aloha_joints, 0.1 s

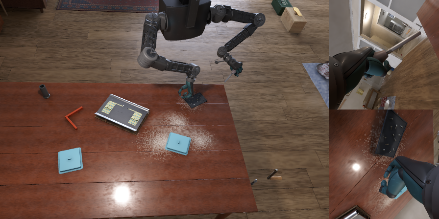R joints 87 28 -116 114 51 -87 17, 439 -156 86, 18 -82 -54, 45 56 -69, 3, tips 18 34 106, 19 60 108, 6 44 74, -10 40 66. L joints 65 79 -121 142 -31 -93 92, 377 360 117, 44 51 -74, -86 -2 -52, 0, tips 36 -61 104, 20 -34 72, 5 -34 71, -9 -30 66. Torso joints 410. Base. Camera 1409 -728 1419, -54 26 -80, 33 94 8
[1.138, 1.386, -2.117, 2.475, -0.544, -1.628, 1.613, 0.00, 0.036, -0.061, 0.104, 0.020, -0.034, 0.072, 0.005, -0.034, 0.071, -0.009, -0.030, 0.066, 1.526, 0.488, -2.019, 1.996, 0.896, -1.524, 0.297, 0.03, 0.018, 0.034, 0.106, 0.019, 0.060, 0.108, 0.006, 0.044, 0.074, -0.010, 0.040, 0.066, 0.410, 0.000, 0.000, 0.000]

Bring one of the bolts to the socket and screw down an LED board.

[1.144, 1.397, -2.113, 2.486, -0.536, -1.622, 1.605, 0.00, 0.035, -0.064, 0.103, 0.022, -0.045, 0.058, 0.006, -0.045, 0.055, -0.010, -0.043, 0.053, 1.582, 0.420, -2.076, 1.994, 0.956, -1.495, 0.000, 0.03, 0.018, 0.034, 0.106, 0.019, 0.060, 0.108, 0.006, 0.044, 0.074, -0.010, 0.040, 0.066, 0.407, 0.000, 0.000, 0.000]
